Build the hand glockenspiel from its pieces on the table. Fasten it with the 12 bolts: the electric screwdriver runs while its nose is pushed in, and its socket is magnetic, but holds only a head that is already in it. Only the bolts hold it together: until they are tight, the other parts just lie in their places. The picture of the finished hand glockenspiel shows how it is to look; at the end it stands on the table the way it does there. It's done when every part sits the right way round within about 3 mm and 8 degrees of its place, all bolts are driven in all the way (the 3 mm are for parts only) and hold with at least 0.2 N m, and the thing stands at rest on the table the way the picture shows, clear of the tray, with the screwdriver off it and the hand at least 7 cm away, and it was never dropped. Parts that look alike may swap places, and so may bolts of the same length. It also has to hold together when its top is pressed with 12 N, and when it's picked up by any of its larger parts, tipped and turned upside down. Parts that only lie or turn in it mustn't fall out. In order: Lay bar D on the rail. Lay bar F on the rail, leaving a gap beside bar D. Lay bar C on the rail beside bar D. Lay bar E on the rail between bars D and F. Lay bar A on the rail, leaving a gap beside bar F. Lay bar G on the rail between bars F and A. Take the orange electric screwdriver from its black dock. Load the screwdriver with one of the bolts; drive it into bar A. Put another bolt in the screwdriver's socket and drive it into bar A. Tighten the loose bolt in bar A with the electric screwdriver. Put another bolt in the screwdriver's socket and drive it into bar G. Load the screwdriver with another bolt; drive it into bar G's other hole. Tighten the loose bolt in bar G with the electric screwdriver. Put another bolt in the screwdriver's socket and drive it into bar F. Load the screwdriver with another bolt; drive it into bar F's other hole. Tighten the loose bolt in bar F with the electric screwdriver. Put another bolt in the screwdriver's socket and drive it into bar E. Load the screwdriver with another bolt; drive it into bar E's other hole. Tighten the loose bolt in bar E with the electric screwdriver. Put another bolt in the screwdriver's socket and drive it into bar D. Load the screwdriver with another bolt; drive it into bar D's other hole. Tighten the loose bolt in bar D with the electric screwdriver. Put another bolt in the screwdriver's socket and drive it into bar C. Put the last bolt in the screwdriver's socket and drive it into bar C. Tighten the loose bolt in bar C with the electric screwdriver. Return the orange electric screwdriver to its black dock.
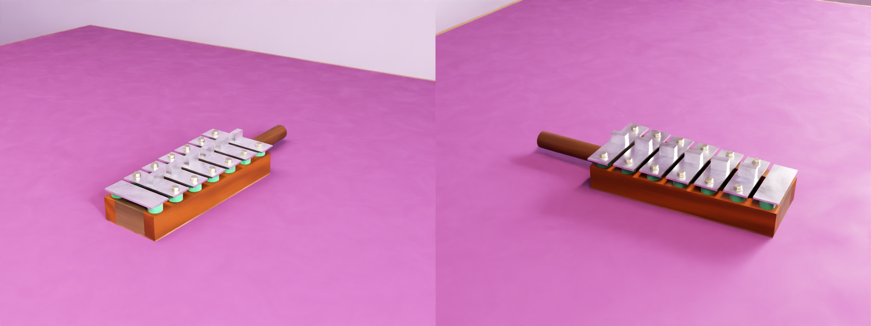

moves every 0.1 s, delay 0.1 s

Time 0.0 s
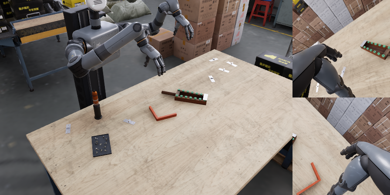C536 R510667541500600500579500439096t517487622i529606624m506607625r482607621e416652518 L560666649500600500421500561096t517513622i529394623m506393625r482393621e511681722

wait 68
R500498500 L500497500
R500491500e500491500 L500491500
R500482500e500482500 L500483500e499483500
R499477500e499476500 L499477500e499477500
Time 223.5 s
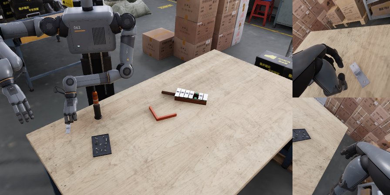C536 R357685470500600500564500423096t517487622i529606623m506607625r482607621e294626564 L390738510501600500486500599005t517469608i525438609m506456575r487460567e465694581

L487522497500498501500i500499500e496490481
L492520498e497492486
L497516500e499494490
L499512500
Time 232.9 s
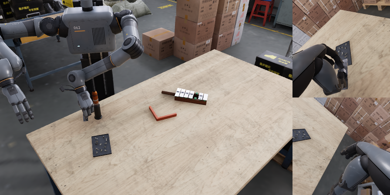C536 R357685470500600500564500423096t517487622i529606623m506607625r482607621e294626564 L421722508500600500437500578000t517464608i525446609m506455565r487458558e488635538

L549484504501479500500
L549487506501478499500
L549490509501478499500e530490513
L548492511500478499500e528486513
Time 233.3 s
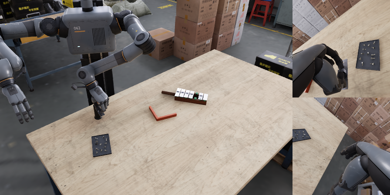C536 R357685470500600500564500423096t517487622i529606623m506607625r482607621e294626564 L442716510499600500416499554000t517464608i525446609m506455565r487458558e503630544

L548494513500478499500
L549497515501478499500
L549497515501478499500t502496498e530494522
L549500517501478500500
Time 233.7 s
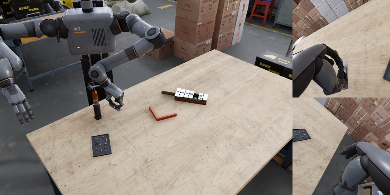C536 R357685470500600500564500423096t517487622i529606623m506607625r482607621e294627564 L463713516500600500403500523000t517464608i525446609m506455565r487458558e517627552

L547501517500478500500e530503528
L546502517500478499500e533523538
L546502518501478499500e533537546
L548502518500478500500e528536550
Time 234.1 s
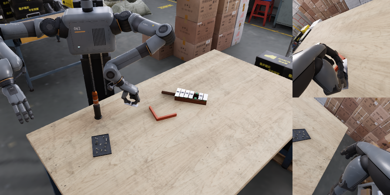C536 R357685470500600500564500423096t517487622i529606623m506607625r482607621e294626564 L484713524500600500401500490000t517464607i525446609m506455565r487458558e531634569

L548500518500478499500e522532550
L548499517500478499500e515525547
L547501518500478499500t501497499e511520544
L548502519500479500500e509512541
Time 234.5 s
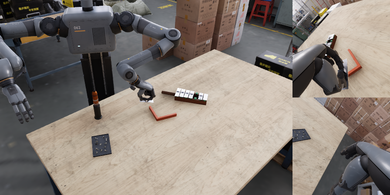C536 R357685470500600500564500423096t517487622i529606623m506607625r482607621e294626564 L505713532499600500410499457000t517464607i525446609m506455565r487458558e538646590

L548503520500480500500e507506538
L534502514500486500500e504504525
L514501506
hold
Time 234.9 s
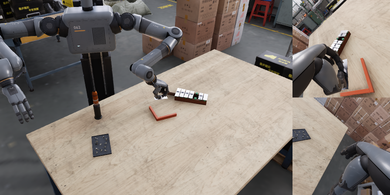C536 R358685471500600500564500423096t517487622i529606623m506607625r482607621e294626564 L522714539499600500423499436000t517464607i525446609m506455565r487458558e541647601

hold
hold
hold
hold
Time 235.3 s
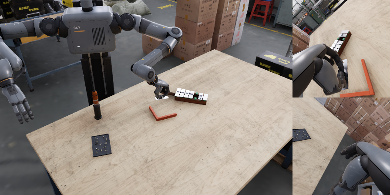C536 R357685470500600500564500423096t517487622i529606623m506607625r482607621e294626564 L522714539499600500423499437000t517464607i525446609m506455565r487458558e540647601

hold
hold
hold
hold
